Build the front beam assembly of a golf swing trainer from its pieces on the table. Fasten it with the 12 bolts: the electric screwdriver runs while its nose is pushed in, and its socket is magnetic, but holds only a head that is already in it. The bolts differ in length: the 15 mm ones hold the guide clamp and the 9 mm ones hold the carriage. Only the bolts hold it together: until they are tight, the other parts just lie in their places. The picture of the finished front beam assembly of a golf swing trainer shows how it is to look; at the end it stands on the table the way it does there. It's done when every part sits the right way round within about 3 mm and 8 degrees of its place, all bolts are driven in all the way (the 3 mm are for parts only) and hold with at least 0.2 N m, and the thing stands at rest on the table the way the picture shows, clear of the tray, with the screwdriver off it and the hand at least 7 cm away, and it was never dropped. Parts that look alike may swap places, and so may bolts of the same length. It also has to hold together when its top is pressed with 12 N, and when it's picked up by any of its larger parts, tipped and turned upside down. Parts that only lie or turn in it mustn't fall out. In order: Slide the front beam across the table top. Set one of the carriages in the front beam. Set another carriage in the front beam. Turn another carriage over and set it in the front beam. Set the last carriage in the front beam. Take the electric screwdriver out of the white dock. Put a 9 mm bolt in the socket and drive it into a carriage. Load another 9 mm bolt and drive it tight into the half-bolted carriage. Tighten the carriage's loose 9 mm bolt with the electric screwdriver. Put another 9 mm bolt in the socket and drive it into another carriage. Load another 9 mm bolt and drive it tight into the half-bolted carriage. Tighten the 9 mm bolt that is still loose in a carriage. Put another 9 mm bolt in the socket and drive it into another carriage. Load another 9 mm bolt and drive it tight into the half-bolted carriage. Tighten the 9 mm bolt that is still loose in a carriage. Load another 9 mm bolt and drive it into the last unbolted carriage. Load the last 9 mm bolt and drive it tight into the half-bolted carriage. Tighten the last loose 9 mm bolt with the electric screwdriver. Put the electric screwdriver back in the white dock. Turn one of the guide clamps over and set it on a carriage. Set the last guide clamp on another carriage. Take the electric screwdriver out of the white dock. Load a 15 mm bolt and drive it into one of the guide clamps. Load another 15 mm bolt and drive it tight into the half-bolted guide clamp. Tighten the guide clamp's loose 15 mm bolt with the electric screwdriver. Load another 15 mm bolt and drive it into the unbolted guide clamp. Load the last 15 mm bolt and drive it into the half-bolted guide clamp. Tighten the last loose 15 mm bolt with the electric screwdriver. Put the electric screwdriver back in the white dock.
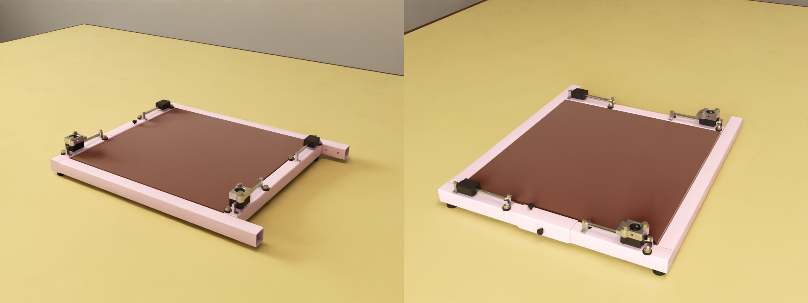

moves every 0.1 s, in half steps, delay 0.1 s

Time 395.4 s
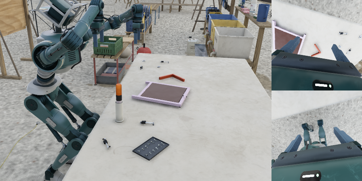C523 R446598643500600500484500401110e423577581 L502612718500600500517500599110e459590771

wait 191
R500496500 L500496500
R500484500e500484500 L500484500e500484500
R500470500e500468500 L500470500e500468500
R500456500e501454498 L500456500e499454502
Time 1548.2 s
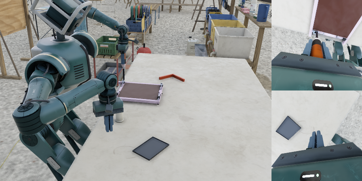C523 R475646487500600500408500462003e420604438 L480639680499600500485500401030e413553689

L501502498
L501502498
L500502500
hold
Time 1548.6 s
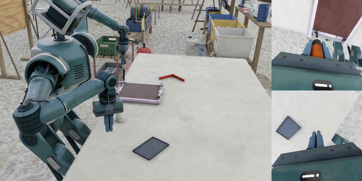C523 R475646487501600500408500462003e420604438 L480640680499600500485500401030e413553689

L500502500
hold
L502502501
L499502502
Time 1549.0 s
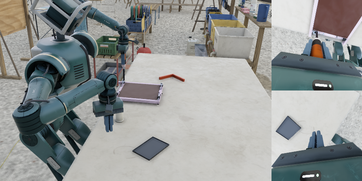C523 R475646487501600500408500462003e420604438 L480640680499600500485500401030e413553689

hold
L497500501
L498500499
L499500497
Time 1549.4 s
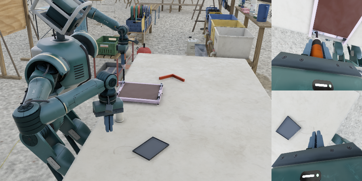C523 R475646487500600500408500462003e420604438 L480640680500600500485500401030e412553689

L502502496
L503500499
L502500501
L499500502
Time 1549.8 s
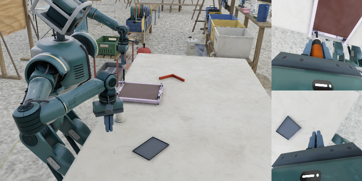C523 R475646487500600500408500462003e420604438 L480640680499600500485500401030e413553689

L499502502
hold
hold
hold
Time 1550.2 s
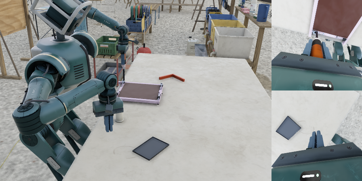C523 R475646487501600500408500462003e420604438 L480640680499600500485500401030e413553689

hold
hold
hold
hold
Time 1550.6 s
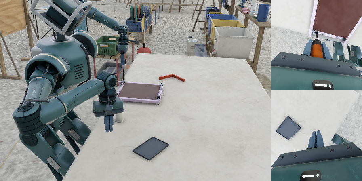C523 R475646487501600500408500462003e420604438 L480640680499600500485500401030e413553689

hold
L500504500
L500508500
L500512500
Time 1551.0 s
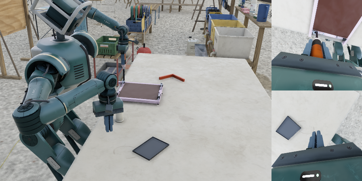C523 R475646487501600500408500462003e420604438 L480640680499600500485500401030e413553689

hold
L499508502
L499508502
L500508500
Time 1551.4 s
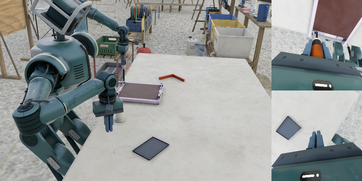C523 R475646487501600500408500462003e420604438 L480641680500600500485500401030e413554690

L500508500
L500510500
hold
hold
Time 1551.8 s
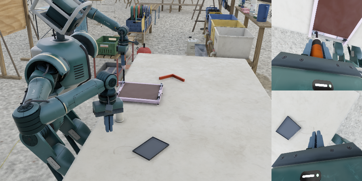C523 R475646487501600500408500462003e420604438 L480641680499600500485500401030e414554690

L499508502
L499510502
hold
hold
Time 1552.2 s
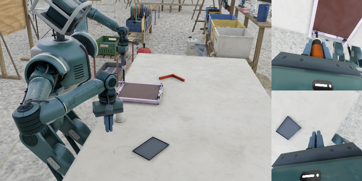C523 R475646487501600500408500462003e420604438 L480641680500600500485500401030e413554690

L499510502
hold
hold
L500510500
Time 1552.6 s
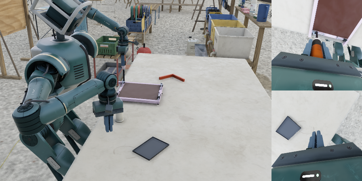C523 R475646487501600500408500462003e420604438 L480642680500600500485500401030e414554690

hold
hold
L499510502
hold
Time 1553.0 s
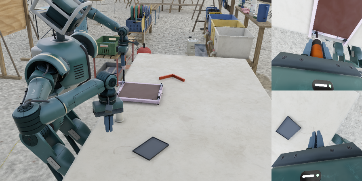C523 R475646487501600500408500462003e420604438 L480642680499600500485500401030e414554690

L499510502
hold
hold
L499512502
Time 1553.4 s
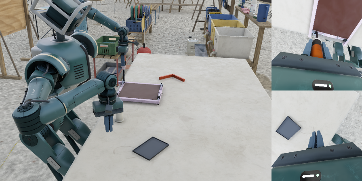C523 R475646487501600500408500462003e420604438 L480642680500600500485500401030e414554690

hold
L499510502
hold
hold
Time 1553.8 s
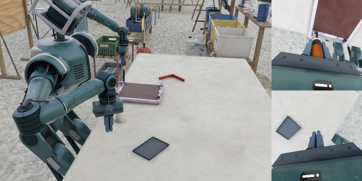C523 R475646487501600500408500462003e420604438 L480642680499600500486500401030e414554690

hold
hold
hold
hold
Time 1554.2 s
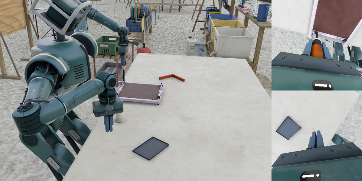C523 R475646487501600500408500462003e420604438 L480642680500600500485500401030e414554690

hold
hold
hold
hold
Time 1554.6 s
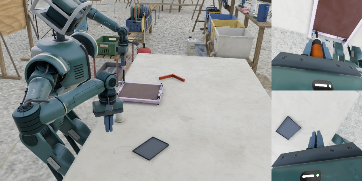C523 R475646487501600500408500462003e420604438 L480642680500600500485500401030e414554690

hold
hold
hold
hold
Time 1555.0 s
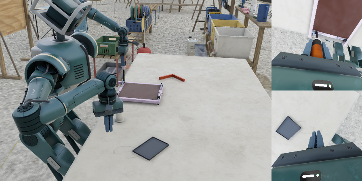C523 R475646487501600500408500462003e420604438 L480642680500600500485500401030e414554690

hold
hold
hold
hold
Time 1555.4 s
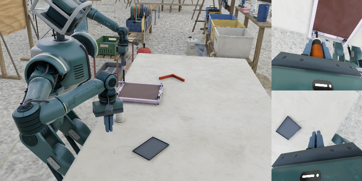C523 R475646487501600500408500462003e420604438 L480642680500600500485500401030e414554690

hold
hold
hold
hold
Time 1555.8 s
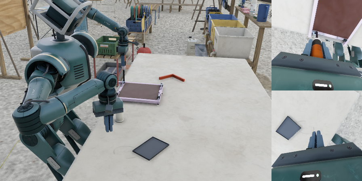C523 R475646487501600500408500462003e420604438 L480642680500600500485500401030e414554690

hold
hold
hold
hold
